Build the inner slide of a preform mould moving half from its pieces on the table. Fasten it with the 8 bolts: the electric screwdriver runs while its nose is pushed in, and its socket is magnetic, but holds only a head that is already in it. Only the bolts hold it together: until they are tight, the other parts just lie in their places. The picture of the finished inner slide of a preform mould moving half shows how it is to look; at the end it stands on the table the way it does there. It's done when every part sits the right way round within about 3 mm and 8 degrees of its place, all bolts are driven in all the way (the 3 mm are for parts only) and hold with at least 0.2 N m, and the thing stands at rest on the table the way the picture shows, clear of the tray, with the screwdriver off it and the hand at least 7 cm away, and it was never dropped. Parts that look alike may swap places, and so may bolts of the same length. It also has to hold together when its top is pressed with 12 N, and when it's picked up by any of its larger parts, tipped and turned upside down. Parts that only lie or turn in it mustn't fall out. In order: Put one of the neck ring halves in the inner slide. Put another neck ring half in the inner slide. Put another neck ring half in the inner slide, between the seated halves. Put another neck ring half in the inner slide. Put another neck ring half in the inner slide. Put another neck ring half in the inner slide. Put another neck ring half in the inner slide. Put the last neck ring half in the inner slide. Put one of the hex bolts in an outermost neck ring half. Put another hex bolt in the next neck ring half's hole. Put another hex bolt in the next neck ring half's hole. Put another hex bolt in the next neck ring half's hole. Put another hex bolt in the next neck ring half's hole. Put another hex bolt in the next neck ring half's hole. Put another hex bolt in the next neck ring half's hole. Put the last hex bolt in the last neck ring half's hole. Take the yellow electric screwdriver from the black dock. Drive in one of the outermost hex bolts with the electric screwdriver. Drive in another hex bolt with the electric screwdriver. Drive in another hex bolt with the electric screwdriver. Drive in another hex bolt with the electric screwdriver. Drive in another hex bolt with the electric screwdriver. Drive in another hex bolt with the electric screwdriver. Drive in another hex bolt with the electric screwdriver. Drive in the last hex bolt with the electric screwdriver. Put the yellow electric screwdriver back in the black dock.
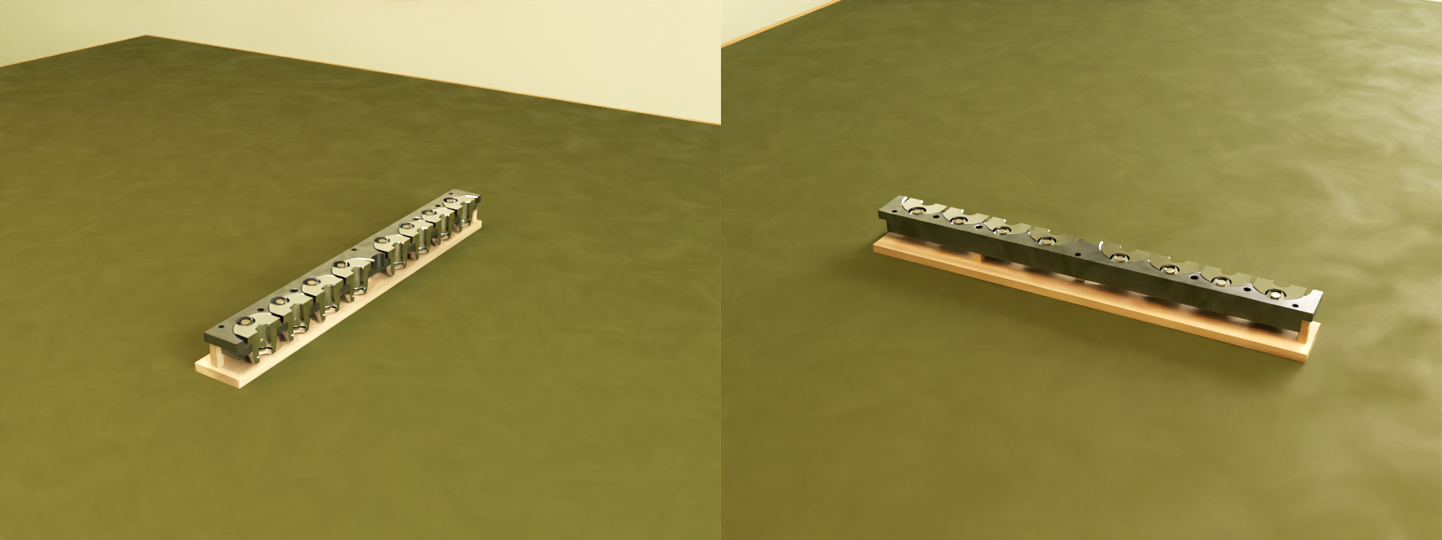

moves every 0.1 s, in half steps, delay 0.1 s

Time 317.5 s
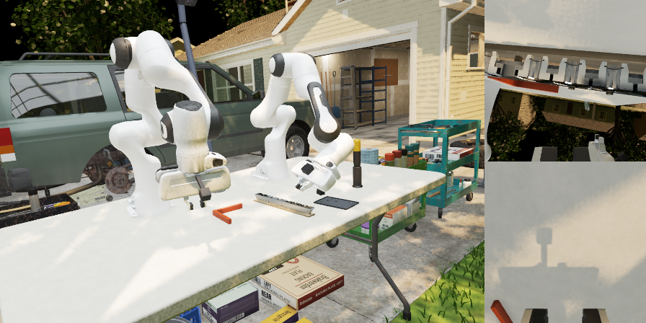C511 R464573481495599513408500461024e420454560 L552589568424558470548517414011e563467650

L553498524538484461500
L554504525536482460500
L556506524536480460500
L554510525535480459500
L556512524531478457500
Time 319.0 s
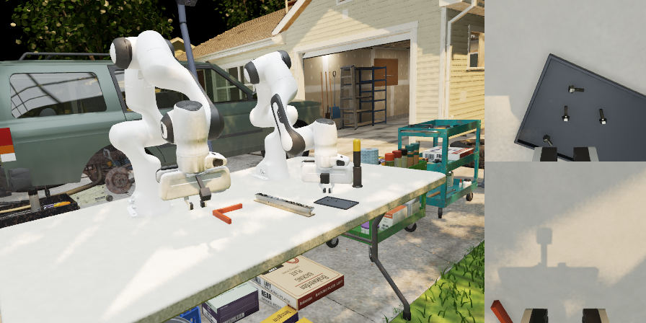C511 R464573481495599513408500461024e420454560 L582601582503600508592501460011e535468647

L500512503500502497500
hold
hold
L500500500
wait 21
L500502500
L500508500e493508493
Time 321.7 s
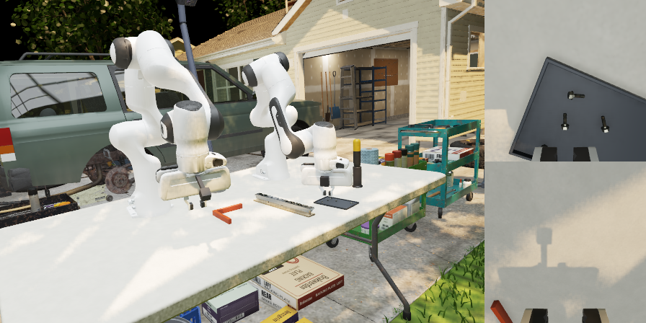C511 R464573481495599513408500461024e420454560 L582603582504600508591500459011e532470645

L500516500e485518486
L500524500e480524482
L502526499e480526482
L500520500
L500512500e487512492
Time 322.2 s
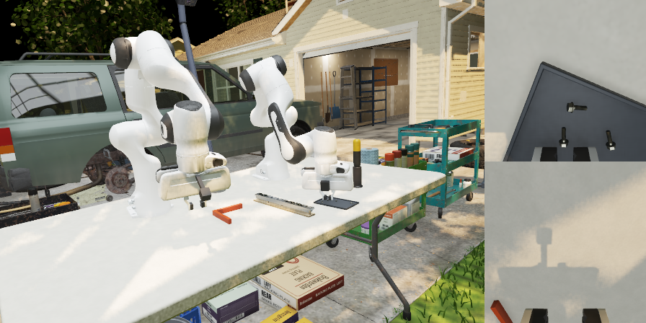C511 R464573481495599513408500461024e420454560 L582608582504600508591500459011e529474641

L500506500
L498506501
hold
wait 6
L500500500500500500497
hold
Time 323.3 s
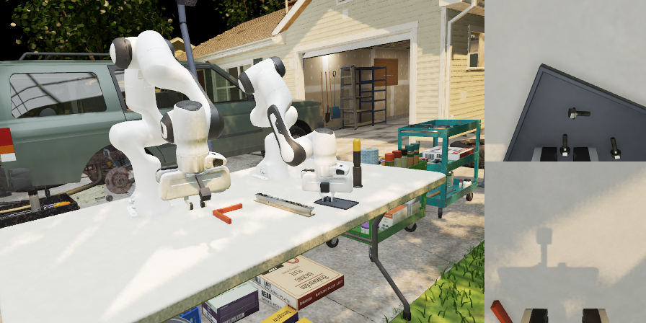C511 R464573481495599513408500461024e420454560 L582609582504600508591500459011e527476640

hold
L500500500500500500497
hold
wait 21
L502494499
L502480499e483496507
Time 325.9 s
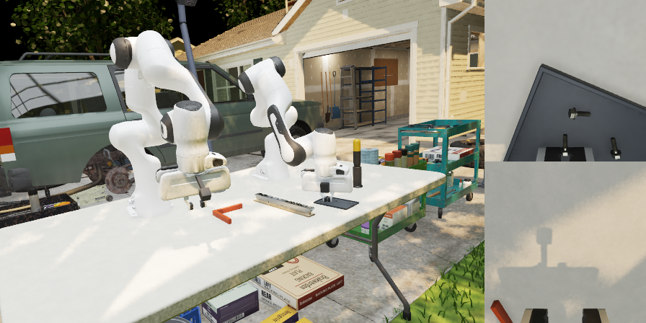C511 R464573481495599513408500461024e420454560 L582609582504600508591500459006e527476640

L499468498498500501500
L492462499493500505500
L488462496484500511500
L479464495472504522500
L475468496464504528500e558452537
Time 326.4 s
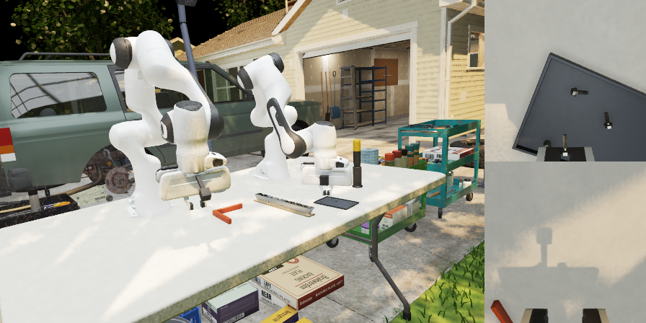C511 R464573481495599513408500461024e420454560 L581601581500600502591501459006e527471645

L469472495459504532500
L464474494457506533500
L464474494454506532500
L458476493454506532500
L454478493454506532500
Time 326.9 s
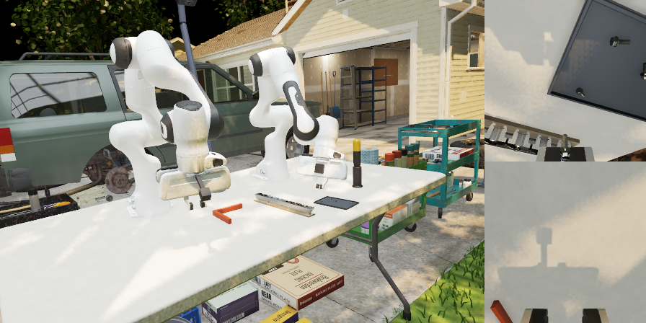C511 R464573481495599512408500461024e420454560 L572594580473590467587508452006e542460655

L445476492451506532500
L438478492451506532500
L434482493452506529500
L431486492452506529500
L435492494456504524500
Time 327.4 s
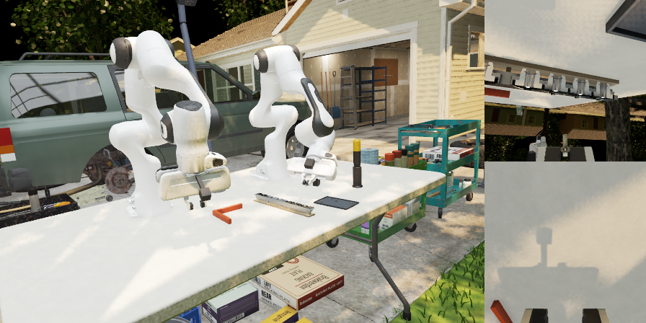C511 R464573481495599512408500461024e420454560 L558588578451559436582508444006e547458659

L443502496461504518500
L453518496472504512500
L466538500483504507500
L477542499
L491536501497502502500
